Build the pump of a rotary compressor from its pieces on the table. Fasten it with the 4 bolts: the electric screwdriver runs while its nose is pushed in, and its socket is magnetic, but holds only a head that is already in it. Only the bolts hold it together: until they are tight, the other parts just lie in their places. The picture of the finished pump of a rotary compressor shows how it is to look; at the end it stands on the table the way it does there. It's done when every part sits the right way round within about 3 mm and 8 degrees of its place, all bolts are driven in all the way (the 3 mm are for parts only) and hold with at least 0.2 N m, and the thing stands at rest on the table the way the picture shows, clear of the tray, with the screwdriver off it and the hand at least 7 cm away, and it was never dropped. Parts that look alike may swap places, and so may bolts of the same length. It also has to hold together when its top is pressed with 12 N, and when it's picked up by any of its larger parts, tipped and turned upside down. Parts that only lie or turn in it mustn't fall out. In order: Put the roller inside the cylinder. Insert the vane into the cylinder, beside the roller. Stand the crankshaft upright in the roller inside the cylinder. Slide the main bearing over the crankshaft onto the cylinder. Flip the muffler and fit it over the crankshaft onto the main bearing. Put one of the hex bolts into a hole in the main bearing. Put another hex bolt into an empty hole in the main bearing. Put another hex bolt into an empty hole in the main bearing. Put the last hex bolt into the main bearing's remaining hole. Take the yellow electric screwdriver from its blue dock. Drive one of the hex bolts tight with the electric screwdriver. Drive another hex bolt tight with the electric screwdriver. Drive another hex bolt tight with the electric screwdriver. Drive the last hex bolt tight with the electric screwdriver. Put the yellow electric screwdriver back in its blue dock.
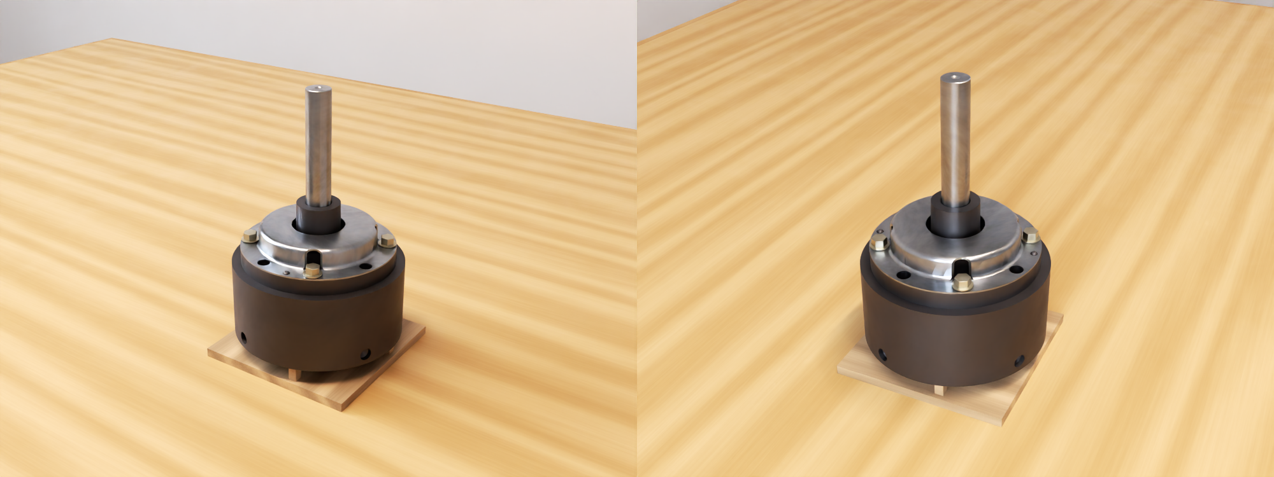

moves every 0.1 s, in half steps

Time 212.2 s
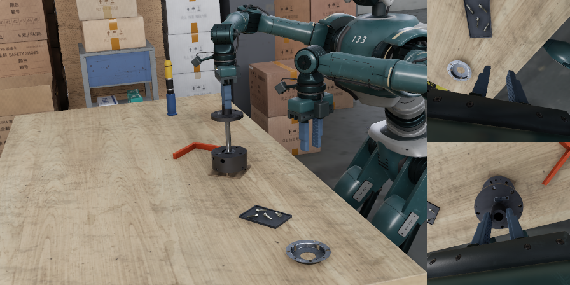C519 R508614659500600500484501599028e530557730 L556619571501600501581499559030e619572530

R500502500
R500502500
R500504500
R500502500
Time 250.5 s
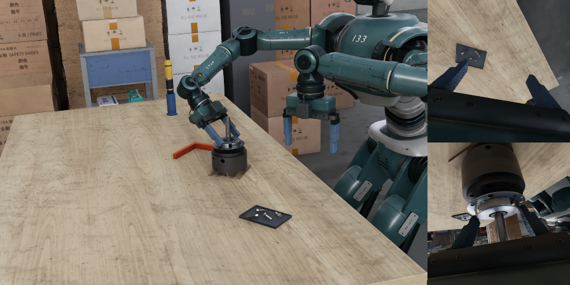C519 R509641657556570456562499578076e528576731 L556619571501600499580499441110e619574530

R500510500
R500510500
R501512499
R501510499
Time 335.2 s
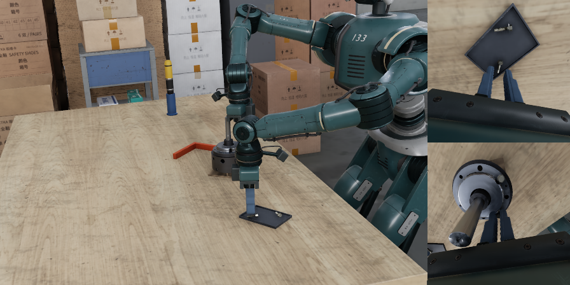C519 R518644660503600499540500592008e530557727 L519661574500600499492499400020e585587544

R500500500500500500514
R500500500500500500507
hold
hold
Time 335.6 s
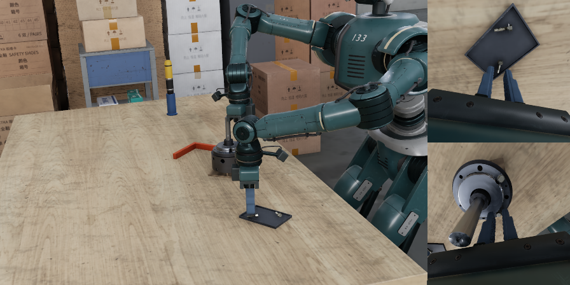C519 R518644660503600499540500592014e530557727 L519661574500600499492499400020e585587544

hold
hold
hold
hold
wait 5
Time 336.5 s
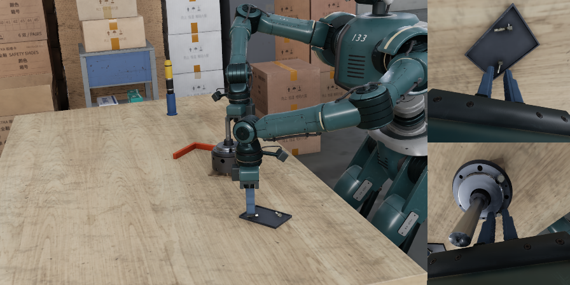C519 R518644660503600499540500592015e530557727 L519661574500600499492499400020e585587544

hold
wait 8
L500502500500500500503
L497504500500498500500
L496506499500496500490
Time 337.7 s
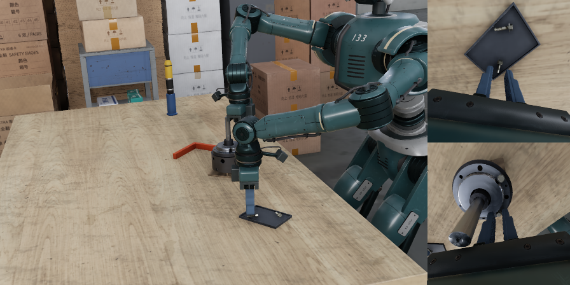C519 R518644660503600499540500592015e530557727 L518661574500600499493499400023e585587544

L494508500500494500500
L494510500500496500490
L497512500500498500500
L500512500500498500500
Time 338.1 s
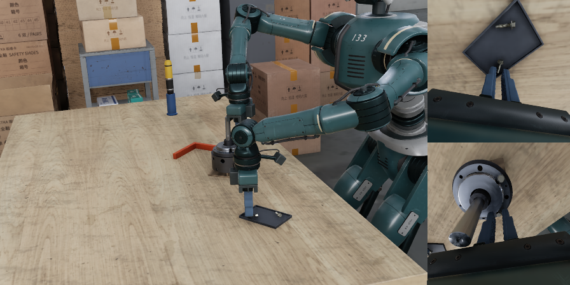C519 R518644660503600499540500592015e530557727 L517663574500600499495499400011e584588545

L501510501
L500510500
L501510499
L501508499
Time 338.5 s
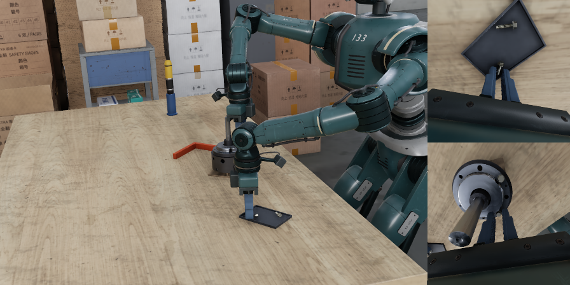C519 R519644660502600499540500592015e530557727 L517665574500600499496499400011e584589546

L500500500
hold
hold
hold
hold
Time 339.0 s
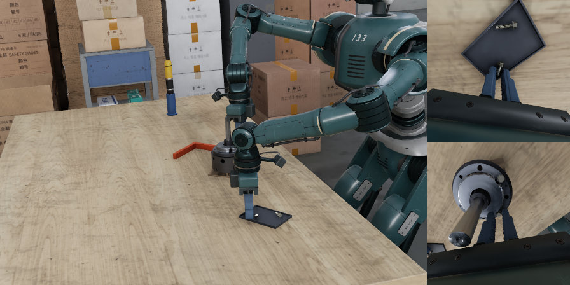C519 R518644660503600499540500592015e530557727 L517665574500600499496499400011e584589546

hold
L501500499500500500488
hold
hold
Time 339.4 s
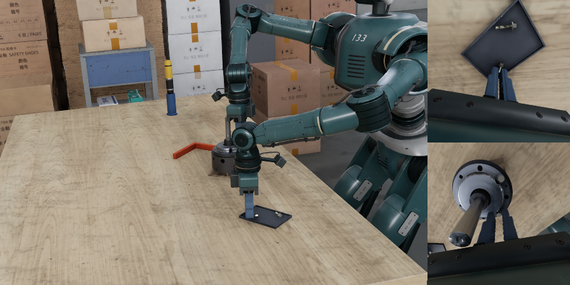C519 R518644660503600499540500592015e530557727 L518665574500600499496499400004e584589545

hold
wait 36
R500498500 L500498500
R500494500 L500496500
R500486500 L500490500
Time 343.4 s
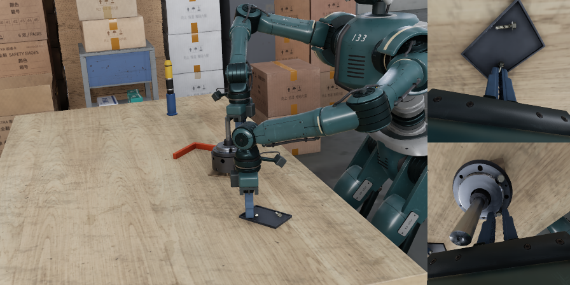C519 R518643660503600499540500592015e530556727 L518665574500600499496499400004e585589545

R500478500 L500484500
R501472496497494500500 L500478508501496499500
R501472490494484503503 L501476518504492496500
R502472479489468506500 L501472538513484490500
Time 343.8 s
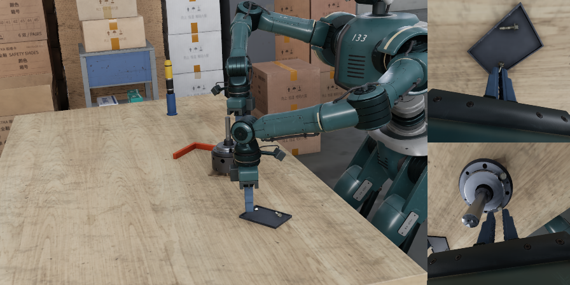C519 R519638659502600497535502594018e531554728 L518660576501600500499500400004e584587545

R502474467483456508500 L500470557520474486500
R499476459482444513500 L500470576524464479500
R500478455479436518505 L501472592527458473500
R502480453479434521500 L501474598527454468500
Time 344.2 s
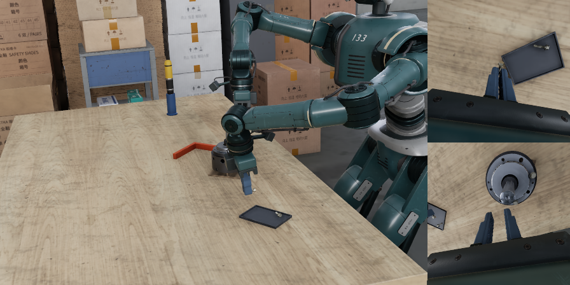C519 R519632650497598483495517598023e531555730 L518654591513597519525515404004e579588550

R500482455479438521500 L500472599527454465500
R499490462483448520500 L498468600524456462500
R500498472487460518500e499506501 L497460599523458460500
R500502483491474511500 L498458600521460456500
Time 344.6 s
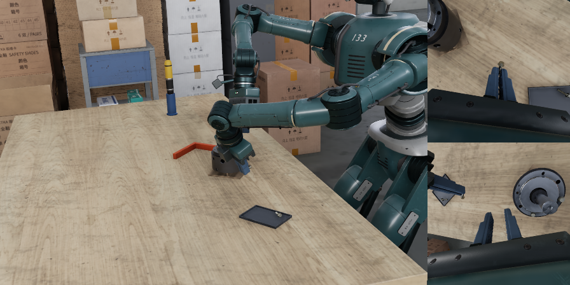C519 R519630642492595469455525586023e530557731 L517647613529586543559519422004e571591559

R500504492497486506505 L500462602520462455500
R500504497499496501500 L500468596516466456500
L498472581514472460500
R501500501500500500497 L497478557510480470500
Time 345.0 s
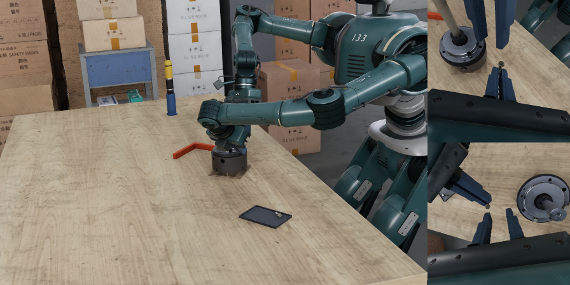C519 R519631641492594466449525582028e530558731 L517639633541568562581505441004e565594570

R500500500500500500500 L497488534506488480500
L497494517504494490500
L500498506
hold
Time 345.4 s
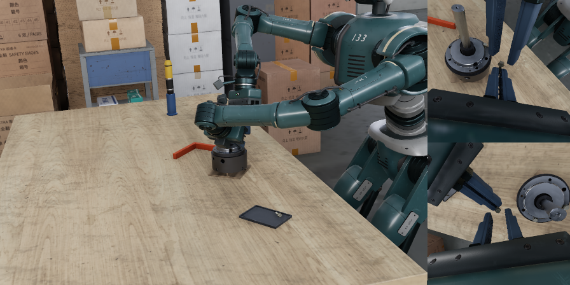C519 R519631641492594466449525582025e530558731 L517637638543561566584499446004e563595573

hold
hold
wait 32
R500502500
R501504499
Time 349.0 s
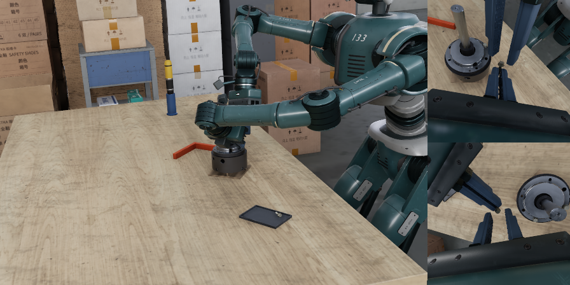C519 R519631641492594466449525582025e530558731 L517637638543562566584499446004e563595573

R501506496500500500491
R497506494
R496506496500500500495
R496506496
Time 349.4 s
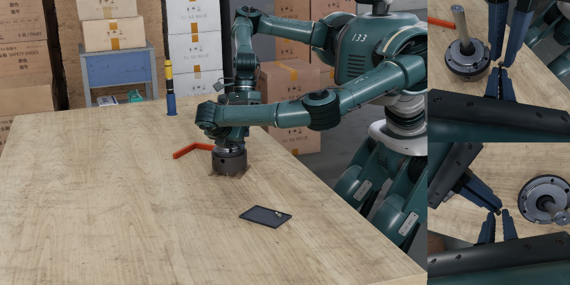C519 R518632640492594466449525582014e530559730 L517637638543562566584499446004e563595573

R499506496
R499504496
R499502499
hold
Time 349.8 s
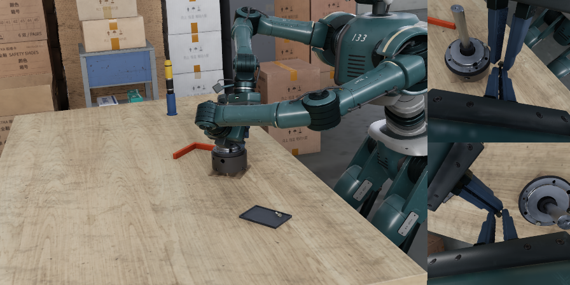C519 R518633639492594466449525582014e529559729 L517637638543562566584499446004e563595573

R500500500500500500486
hold
hold
R500500500
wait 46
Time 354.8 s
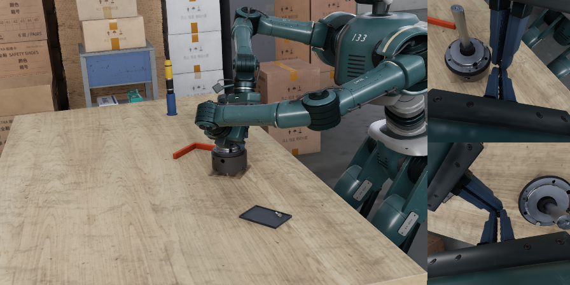C519 R518633639492594466449525582008e529559729 L517637638543562566584499446004e563595573

L500500500500500500514
L500500500500500500510
hold
hold
R501498501 L499498499
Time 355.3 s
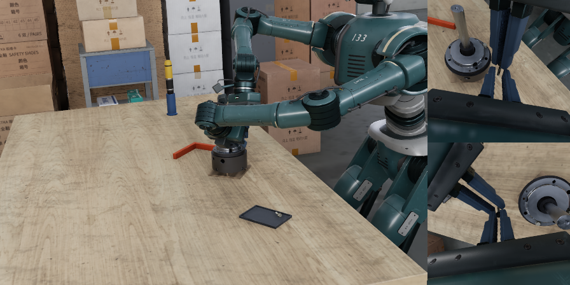C519 R518633639492594466449525582008e529559729 L517637638543562566584499446014e563595573

R501496504 L496498496
R503488506 L493496493
R506482509 L493492490
R506472514501502499500 L493486484496496499500
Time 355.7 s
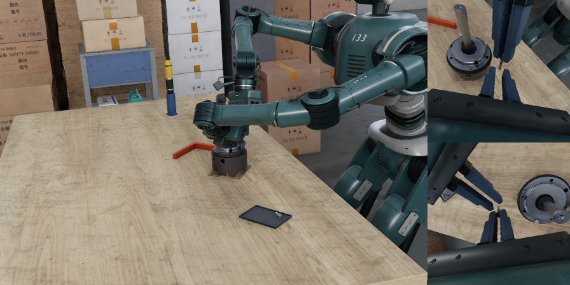C519 R519631641492594466449525582008e530558731 L516636636543562566584499446014e563595573

R501460518504504496500 L494484477492492494500
R491446520507508490500 L500484472484484487500e504476482
R479434521513512484500 L506484469476474479500
R465438524517516480500 L510482465469464472504
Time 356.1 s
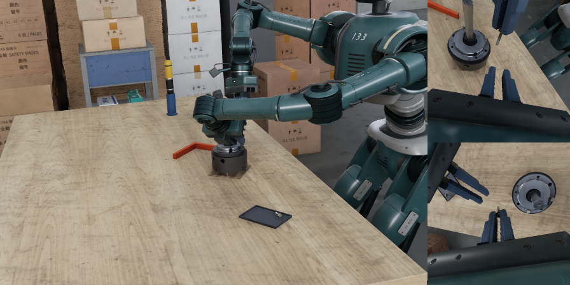C519 R517620645496596472456524586008e532553733 L516633631541565564589486457014e564590569

R449454528521518479500 L516486459463456466500
R440482531521520479500 L517486458461450466497
R436516535523520477500 L517488458461448466500
R445552535524520479500 L516490456461448466500
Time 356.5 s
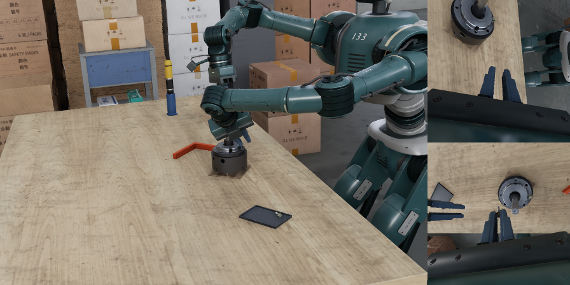C519 R505615652509599487472515595008e530553727 L519630622536573558590456498014e569583560

R459576530524520482500 L516494456462446467500
R470582521521518485500 L517498455462444470500e524462468
R477574514517514489500 L516502453463444472500
R486558508511508494500 L514504452465444473505
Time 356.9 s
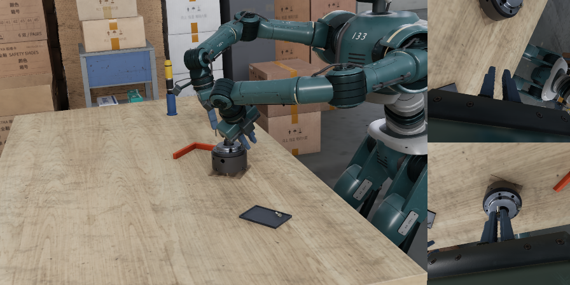C519 R498631656521598500485503599008e528563717 L522629612532580551569444546014e574576554

R494538503507504499500 L516504451466442474500
R499518501503502500500 L517500452466440477497
L517500452466438477500
L519502453468436479500
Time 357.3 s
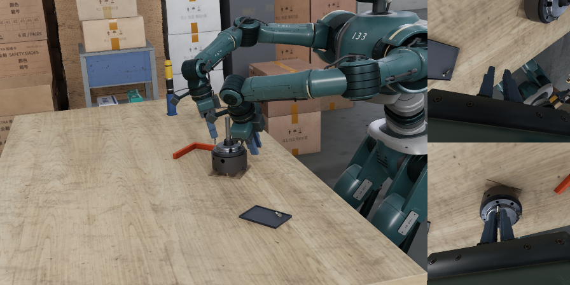C519 R497636657522597503487500599008e527566715 L526630601525587542530451582016e580571548

L519504453469436480500e531472478
L517510455470436481500
L516518459472436483500
L513528465472434486504
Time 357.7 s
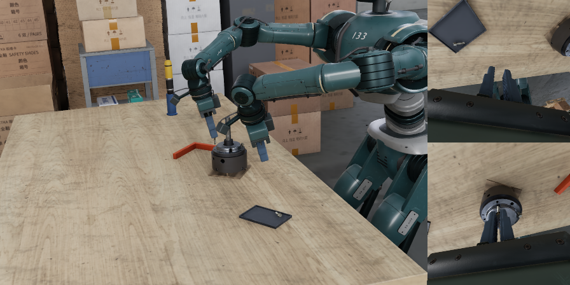C519 R497636657522597503487500599008e527565715 L530632592520592533482470594016e586566544

L511534469473432487500
L511540475476432490500e514490494
Re501498499 L510544476475432491497
L507542476476432493500
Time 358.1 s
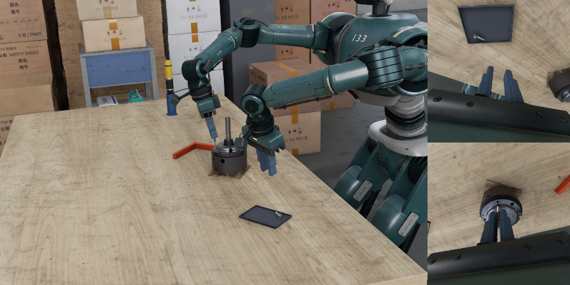C519 R497637657522597503487500599008e527566715 L532641586513596523436490576019e589564542

L506540477477430494500
L507544479479430496500
L507544479482430499500
L507544479482430501500e507516493
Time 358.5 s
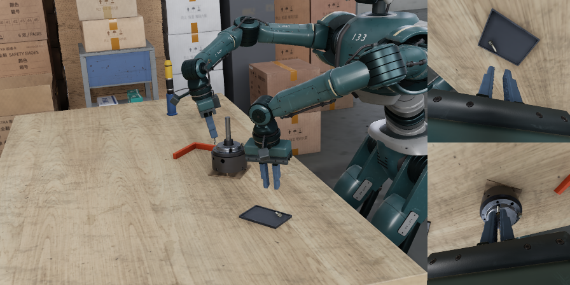C519 R497636657522597503487500599008e528565715 L534650581506599513406501535017e590564542

L507544479482428501500e509530492
L506540480483432503505
R500500500 L504534482487440504500
L506526486490452504500e507520493
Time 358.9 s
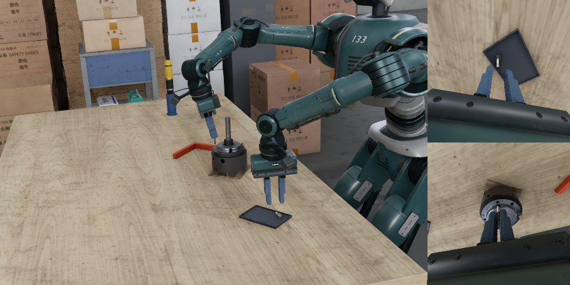C519 R497636657522598503487500599008e528566715 L535658577500600503401501486022e591568540

L504520490494468503497
L501510496497482503500
hold
hold
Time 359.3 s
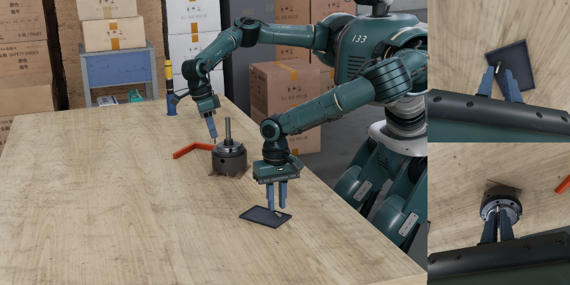C519 R497636657522598503487500599008e528566715 L536661576498600500405498470019e592571539

hold
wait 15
R500502500
R500504500
R500508500
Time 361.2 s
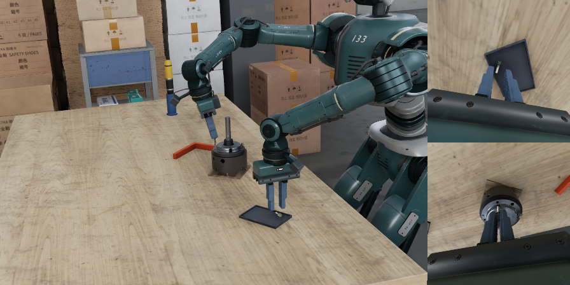C519 R497637657522597503487500599008e528566715 L536661576498600500404498471019e592571539

R500510500
R500512500
R499512499
R499512499
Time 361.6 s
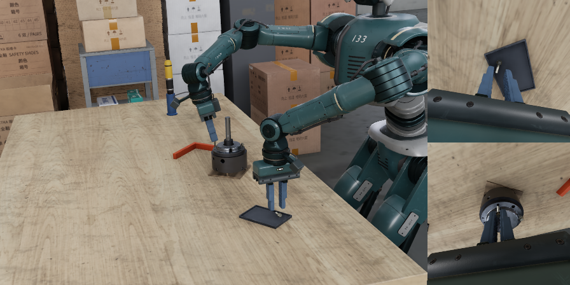C519 R497639657522597503487500599008e527567715 L536661576498600500404498471019e592571539

R499510501
R499508501
R500506500
R501508499
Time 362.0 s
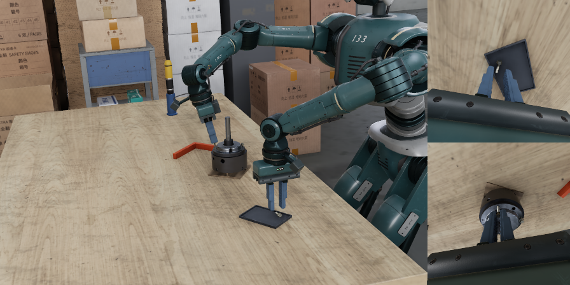C519 R497641657522598503487500599008e527568714 L536661576498600500404498471019e592571539

R500510500
R500508500
R500508500
R500508500
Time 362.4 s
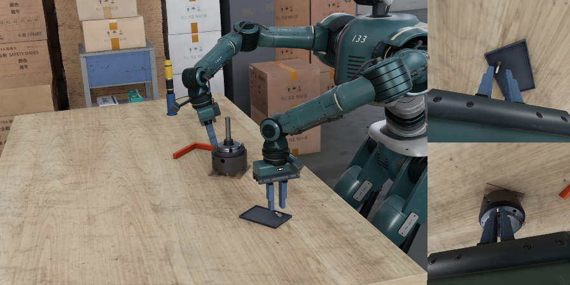C519 R497643657522598503487500599008e527569714 L536661576498600500404498471019e592571539

R500506500
hold
hold
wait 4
R499500501500500500514
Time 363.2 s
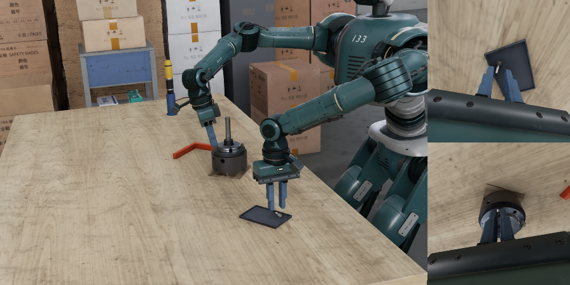C519 R497643657522598503487500599008e527570714 L536661576498600500404498471019e592571539

R499500501500500500507
hold
hold
hold
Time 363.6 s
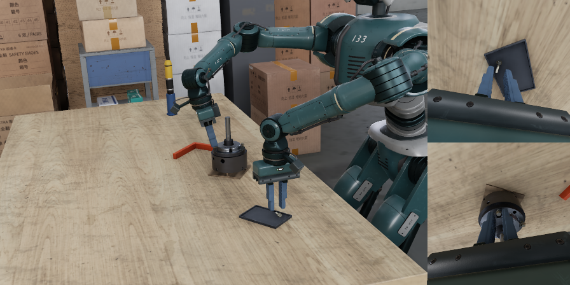C519 R497643657522598503487500599015e527570714 L536661576498600500404498471019e592571539

hold
hold
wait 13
L500502500500500500503
hold
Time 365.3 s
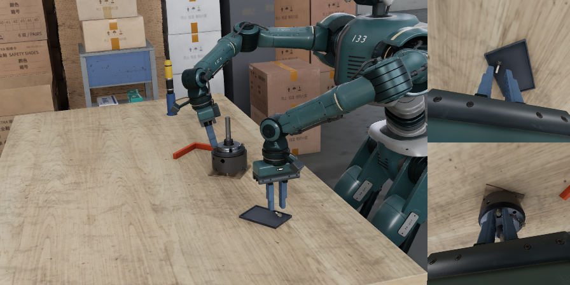C519 R497643657522598503487500599015e527570714 L536661576498600500404498471022e592571539

L501506501499500499489
L501508504
L503510503500500500500
L503510503
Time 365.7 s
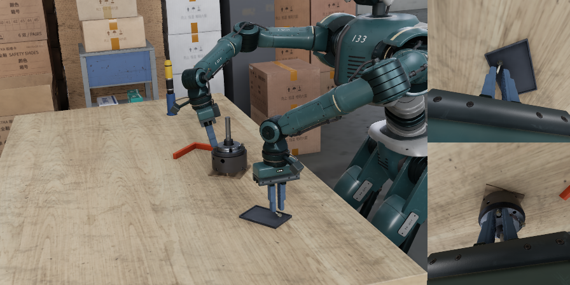C519 R497643657522597503487500599015e527570714 L536663576499600499404498471011e591572540

L501510501
L499510501
L497510500
L499508501
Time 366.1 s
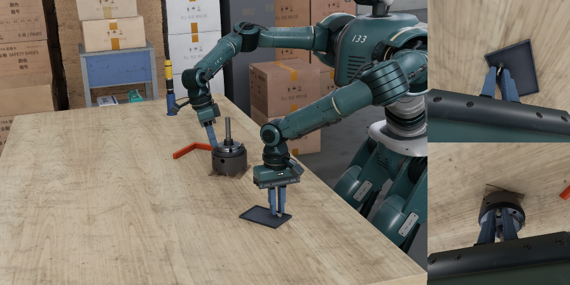C519 R497643657522598503487500599015e527570714 L536665576499600499404498470011e591573540

L499506501
L500500500
hold
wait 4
L500500500500500500488
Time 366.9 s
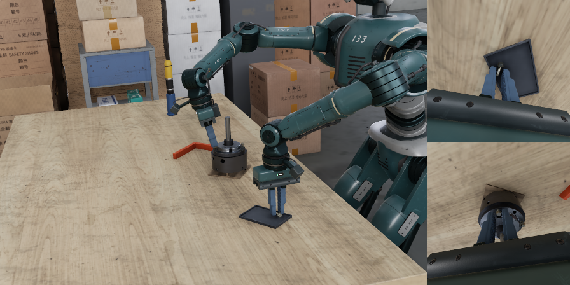C519 R497643657522597503487500599015e527570714 L536665576499600499404498471011e591573540

hold
hold
hold
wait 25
R500498500 L499498501
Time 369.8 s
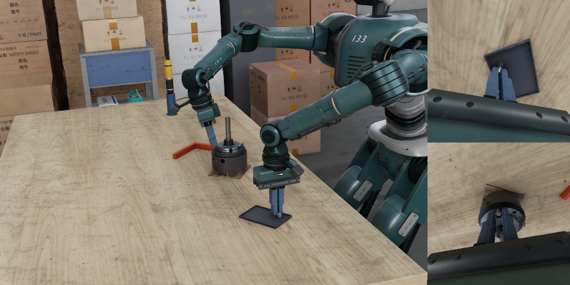C519 R497643657522598503487500599015e527570714 L536665576499600499404498471004e591573540

R500494500 L499494501
R500488500 L500490500
R500482500 L501486499
R503472500501502499500 L500478503501504501500
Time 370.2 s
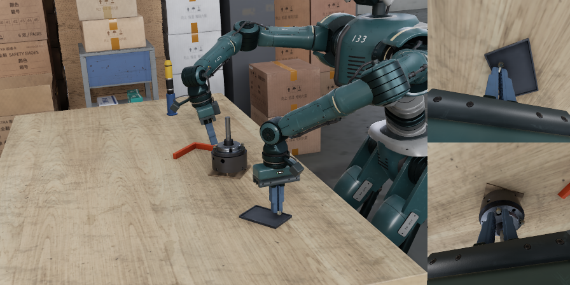C519 R497641657522598503487500599015e527569714 L536663576499600499404498471004e591572540

R506458497501506496500 L497470508501510504500
R510440493503514494505 L493460518499520510500
R517424489504524490500 L491452528497534517500
R524416482507530487500 L489444540496546521500
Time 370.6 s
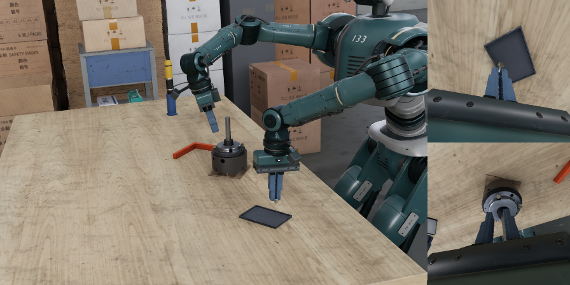C519 R499629656527596502498498600020e528563714 L534655580491600499401491486004e593569539

R531420475510534484500 L487442549494556525500
R538440465510536482500 L484446555490562530500e503474503
R544466456510538482500 L483454559486562531500
R547502454513536482504 L483466568483560531500
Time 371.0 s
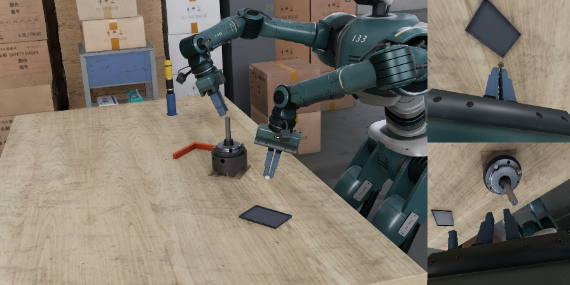C519 R507616648538592500524490597020e529559709 L531643591470596500409472530004e594564539

R545538455514534483500 L481478575481560530500
R538562462513530484500 L481488578476558530500e453488532
R524564473510524487500 L481494581473556530500
R511552486507516493500 L480496582472556531500
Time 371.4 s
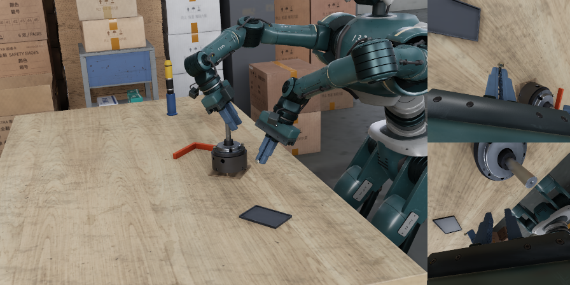C519 R515626640549587499543477588024e529565702 L527640608450587502439464570004e585561546

R504532493503510497500 L477496579469554531500e438496556
R501516499501504499500 L478496581465552532500
R500506500 L480494582462548532500e433494580
L484494578462544530500
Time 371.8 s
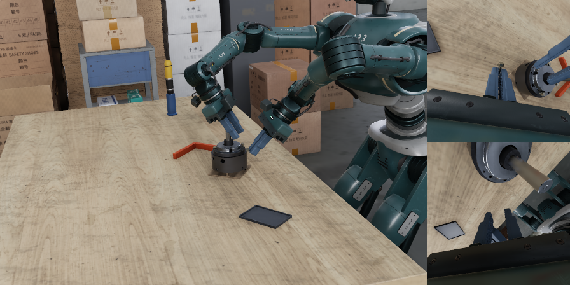C519 R515631640550587499546475585024e529568701 L523639625433574504479476595004e570561560

L486492571462538527500
L490494558470528521500e462494572
L494496540480518514500
L497496520489510508500
